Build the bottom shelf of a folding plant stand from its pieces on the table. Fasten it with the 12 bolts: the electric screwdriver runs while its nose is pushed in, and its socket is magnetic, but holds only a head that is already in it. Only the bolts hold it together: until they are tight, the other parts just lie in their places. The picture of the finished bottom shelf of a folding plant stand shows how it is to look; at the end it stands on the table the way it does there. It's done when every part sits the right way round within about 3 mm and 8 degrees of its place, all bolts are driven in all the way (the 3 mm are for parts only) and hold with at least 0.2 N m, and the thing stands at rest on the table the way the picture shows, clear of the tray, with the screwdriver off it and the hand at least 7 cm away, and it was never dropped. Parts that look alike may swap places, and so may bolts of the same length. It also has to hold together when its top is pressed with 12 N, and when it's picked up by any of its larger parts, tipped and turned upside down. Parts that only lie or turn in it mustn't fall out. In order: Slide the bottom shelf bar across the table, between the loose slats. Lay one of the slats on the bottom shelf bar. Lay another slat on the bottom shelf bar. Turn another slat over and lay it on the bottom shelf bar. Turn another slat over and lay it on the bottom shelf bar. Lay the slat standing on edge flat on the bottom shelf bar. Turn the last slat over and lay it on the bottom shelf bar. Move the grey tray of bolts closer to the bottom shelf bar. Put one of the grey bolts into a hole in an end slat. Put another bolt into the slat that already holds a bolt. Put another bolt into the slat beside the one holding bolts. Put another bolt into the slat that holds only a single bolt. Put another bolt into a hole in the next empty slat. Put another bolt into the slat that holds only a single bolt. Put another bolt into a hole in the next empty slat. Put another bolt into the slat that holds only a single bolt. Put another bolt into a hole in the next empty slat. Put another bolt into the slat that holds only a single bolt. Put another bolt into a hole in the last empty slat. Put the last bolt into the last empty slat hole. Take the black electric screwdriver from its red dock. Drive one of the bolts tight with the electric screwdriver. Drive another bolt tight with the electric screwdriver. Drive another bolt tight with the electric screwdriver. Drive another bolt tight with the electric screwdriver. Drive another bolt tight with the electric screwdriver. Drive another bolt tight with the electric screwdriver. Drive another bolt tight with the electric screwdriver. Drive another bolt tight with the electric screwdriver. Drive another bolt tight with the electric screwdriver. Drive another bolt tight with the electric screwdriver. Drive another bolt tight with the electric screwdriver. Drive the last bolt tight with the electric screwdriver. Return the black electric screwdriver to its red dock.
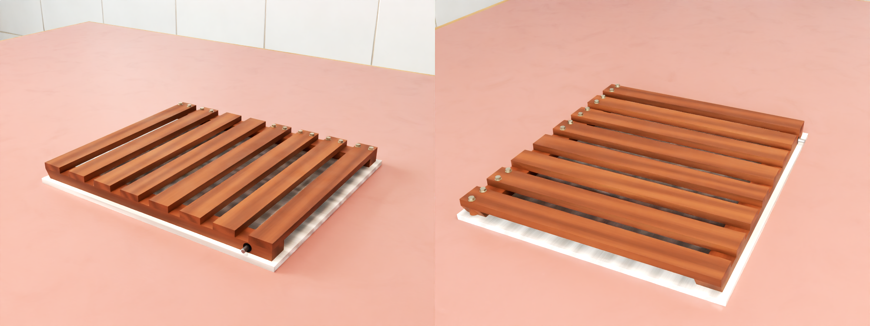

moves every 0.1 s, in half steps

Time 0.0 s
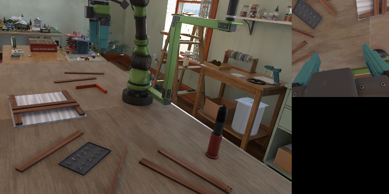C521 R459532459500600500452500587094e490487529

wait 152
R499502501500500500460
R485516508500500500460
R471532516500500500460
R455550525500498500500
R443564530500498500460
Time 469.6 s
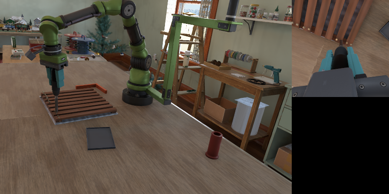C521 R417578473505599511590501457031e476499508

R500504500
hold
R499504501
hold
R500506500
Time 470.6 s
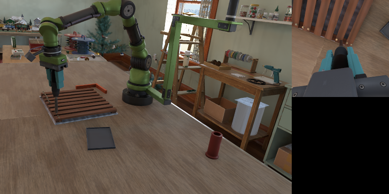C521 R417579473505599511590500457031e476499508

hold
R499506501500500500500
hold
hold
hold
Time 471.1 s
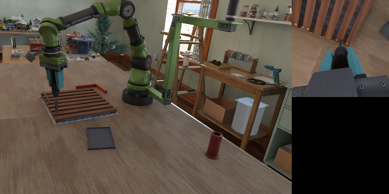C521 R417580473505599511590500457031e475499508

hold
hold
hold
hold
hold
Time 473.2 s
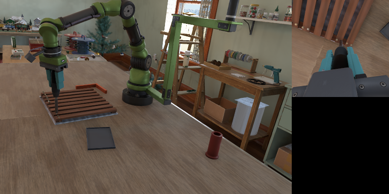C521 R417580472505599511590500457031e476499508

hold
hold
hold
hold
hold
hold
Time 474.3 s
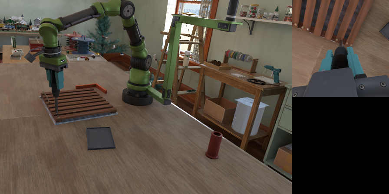C521 R417580473505599511590500457031e475499508

hold
hold
hold
hold
R500514500
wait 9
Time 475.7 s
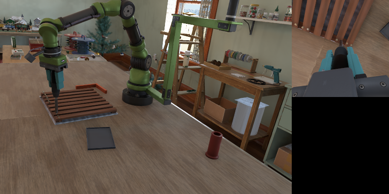C521 R417580472505599511590500457031e475499508

Re508506488
hold
hold
hold
hold
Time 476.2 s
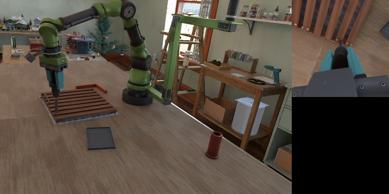C521 R417580472505599511590500457031e476500506

hold
hold
hold
hold
hold
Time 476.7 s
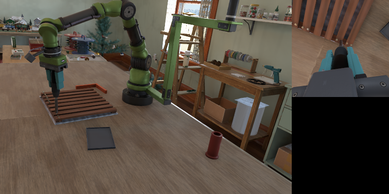C521 R417580472505599511590500457031e476500507

hold
hold
hold
hold
hold
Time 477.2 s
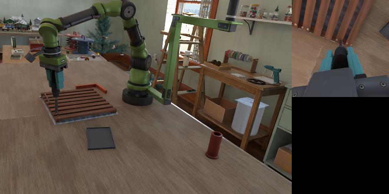C521 R417580472505599511590500457031e476500506

hold
hold
hold
hold
hold
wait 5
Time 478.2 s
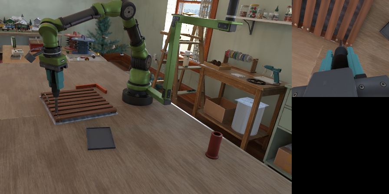C521 R417580472505599511590500457031e476500506

hold
hold
hold
hold
hold
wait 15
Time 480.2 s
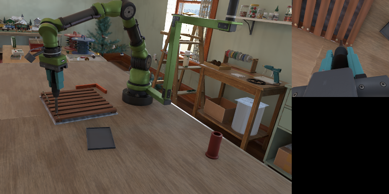C521 R417580472505599511590500457031e476500507

hold
hold
hold
hold
hold
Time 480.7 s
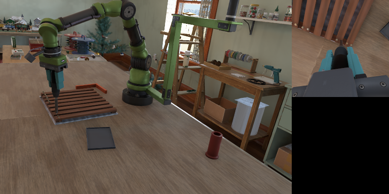C521 R417580472505599511590500457031e476500507

hold
hold
hold
hold
hold
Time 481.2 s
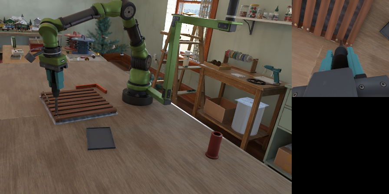C521 R417580472505599511590500457031e476500507

hold
hold
hold
hold
hold
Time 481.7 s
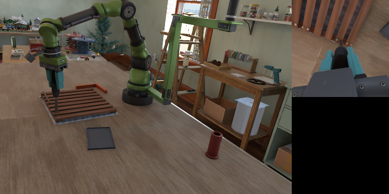C521 R417580472505599511590500457031e476500507

hold
hold
hold
hold
hold
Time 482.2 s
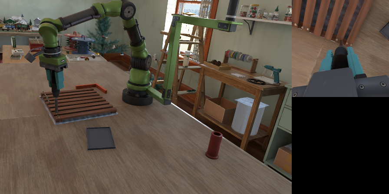C521 R417580472505599511590500457031e476500506

hold
hold
hold
hold
hold
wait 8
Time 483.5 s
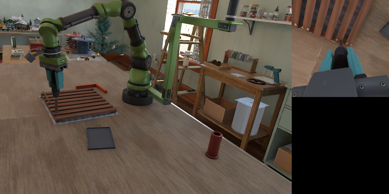C521 R417580472505599511590500457031e476500506

hold
hold
hold
hold
hold
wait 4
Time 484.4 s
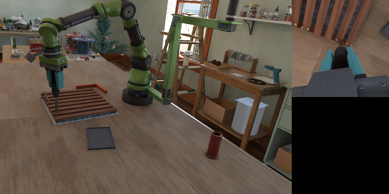C521 R417580472505599511590500457031e476500507

R503510500500498500500
R503506500500496500500
R501502501500494500500
R501500501500494500500
R500498500500494500500
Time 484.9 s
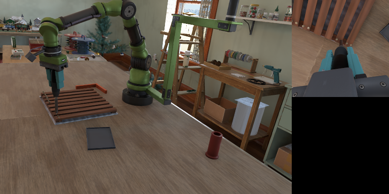C521 R417579473504599511592500460031e477499507

hold
R500500500
hold
hold
hold
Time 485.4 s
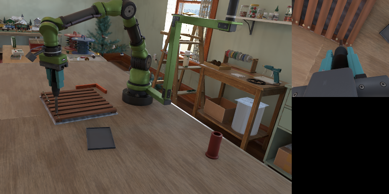C521 R417579473504599511592500462031e477499507

hold
hold
hold
hold
hold
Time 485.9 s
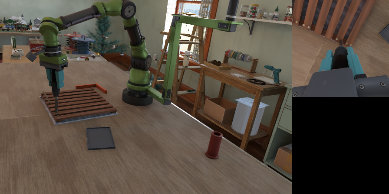C521 R417579473504599511592500462031e477499507

hold
hold
hold
hold
hold
